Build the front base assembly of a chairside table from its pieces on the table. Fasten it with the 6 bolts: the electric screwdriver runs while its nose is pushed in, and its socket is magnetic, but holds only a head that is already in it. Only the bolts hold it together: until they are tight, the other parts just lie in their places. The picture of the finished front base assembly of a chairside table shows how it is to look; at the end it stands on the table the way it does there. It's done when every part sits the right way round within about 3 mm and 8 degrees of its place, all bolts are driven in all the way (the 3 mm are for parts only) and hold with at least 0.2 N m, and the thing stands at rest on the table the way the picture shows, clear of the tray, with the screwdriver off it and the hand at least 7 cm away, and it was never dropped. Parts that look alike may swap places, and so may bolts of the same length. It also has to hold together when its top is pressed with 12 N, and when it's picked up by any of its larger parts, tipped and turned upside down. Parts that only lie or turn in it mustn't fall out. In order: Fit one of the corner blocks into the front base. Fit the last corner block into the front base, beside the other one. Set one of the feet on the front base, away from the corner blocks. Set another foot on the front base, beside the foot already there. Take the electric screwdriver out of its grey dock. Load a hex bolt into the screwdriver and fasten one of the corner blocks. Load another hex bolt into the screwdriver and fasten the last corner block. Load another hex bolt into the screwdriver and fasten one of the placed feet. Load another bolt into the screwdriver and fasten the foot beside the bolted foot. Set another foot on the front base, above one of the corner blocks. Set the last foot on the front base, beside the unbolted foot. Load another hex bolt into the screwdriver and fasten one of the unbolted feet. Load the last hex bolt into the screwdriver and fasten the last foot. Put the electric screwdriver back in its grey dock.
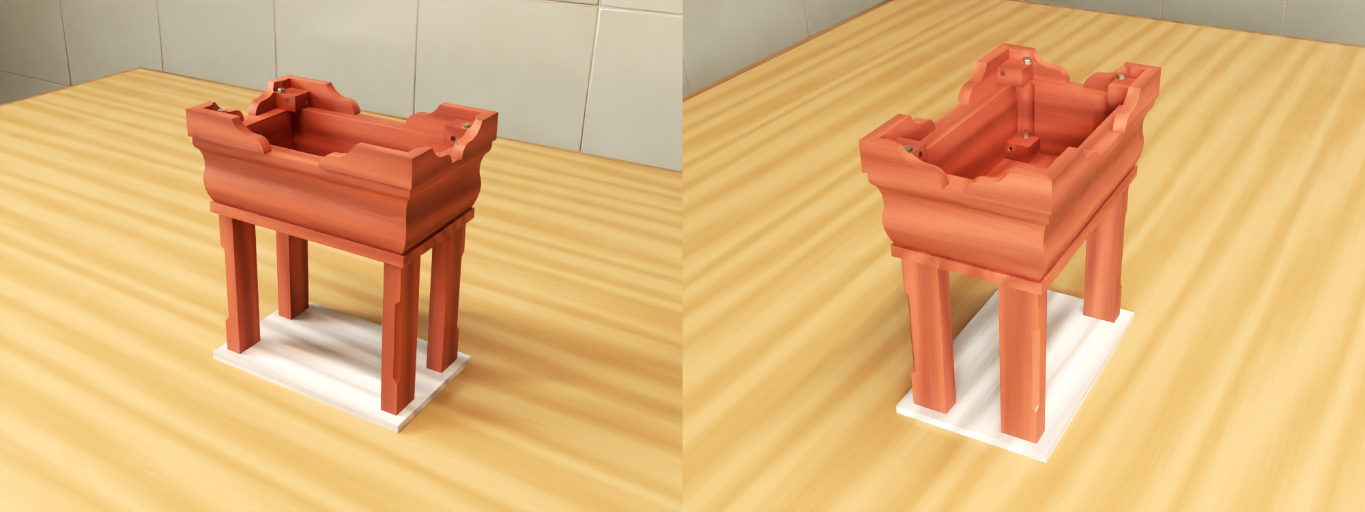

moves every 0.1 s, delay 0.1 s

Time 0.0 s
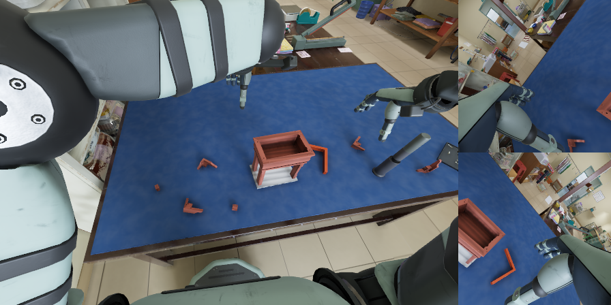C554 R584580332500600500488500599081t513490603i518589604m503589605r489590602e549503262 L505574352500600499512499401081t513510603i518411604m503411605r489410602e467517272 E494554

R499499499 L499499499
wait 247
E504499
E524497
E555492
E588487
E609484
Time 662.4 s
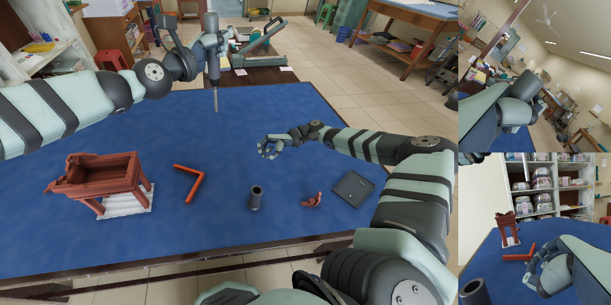C548 R525619351443544431419483556000t515534591i516544591m506537557r492535550e597570309 L503534361598493517517505402000t529446586i517470559m505470558r492473553e427530266 E477548

R463496505476507511500
R462495506476506512500 Lm499491489
R461494506477505512500
R460493505477504512500
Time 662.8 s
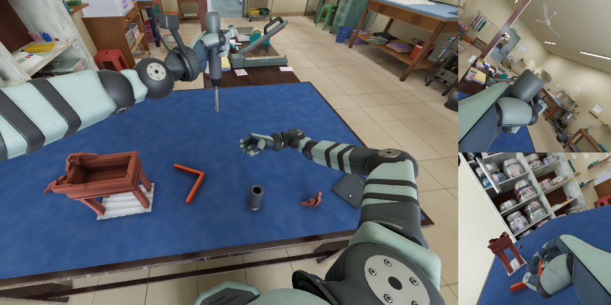C548 R509616355432507427427493568000t515534591i516544591m506537557r492535550e591585314 L504534361598493517517505402000t529446586i517470559m504470558r492473553e428530267 E477548

R460491505479502511500t500503498i500499500
R462490505482501509500
R508501496504500498500
Lm501490490
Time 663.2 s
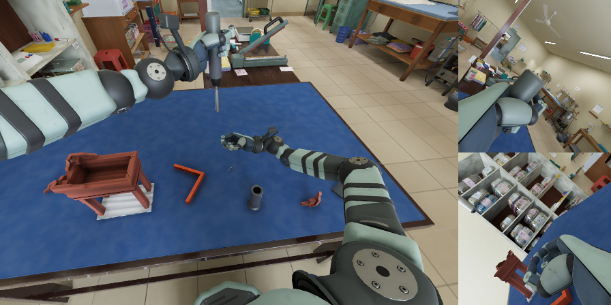C548 R494612356432479430428502570000t515535590i516544591m506537557r492535550e582597318 L504534361598493517517505402000t529446586i517470559m504470558r492473553e428530267 E477548

hold
hold
hold
hold
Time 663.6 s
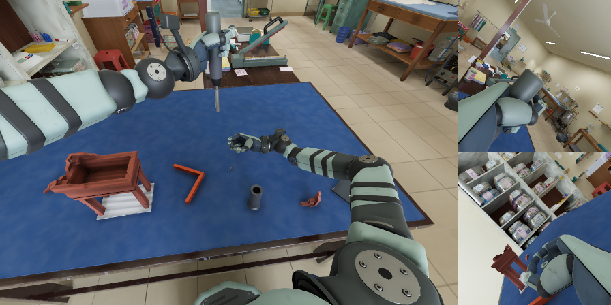C548 R500614356431488429429499570000t515535590i516544591m506537557r492535550e585593316 L504534361598493517517505402000t529446586i517470559m505470558r492473553e428530267 E477548

Lm500491489
hold
hold
hold
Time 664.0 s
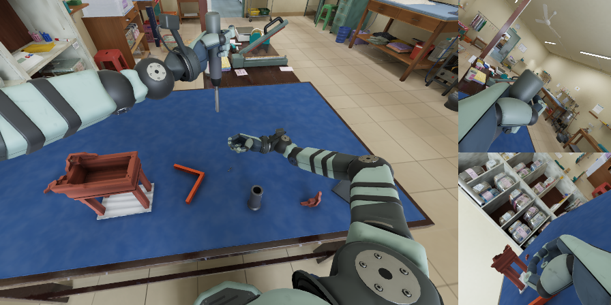C548 R500614356431488429429499570000t515535590i516544591m506537557r492535550e585593316 L504534361598493517517505402000t529446586i517470559m505470558r492473553e428530267 E477548

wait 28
Lm499491489
Lr500489491
hold
Lm500491489
hold
hold
Lr499489491
hold
Lm501491489
hold
hold
hold
hold
hold
Lm500491489
hold
Lr498489491
hold
hold
hold
hold
hold
hold
Lr500489492
hold
hold
hold
R504500498
